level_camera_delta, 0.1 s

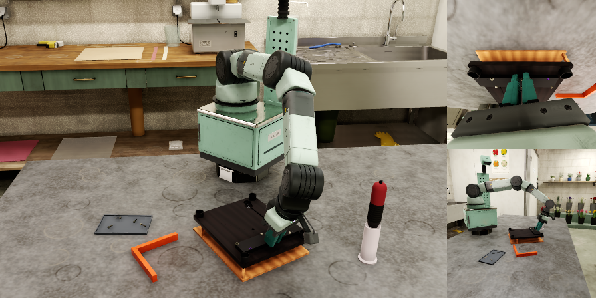R 123 634 889, -20 91 37, -76 10 -64, 11. Camera 712, 0 40 92, 100 0 0

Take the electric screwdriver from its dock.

R500489500
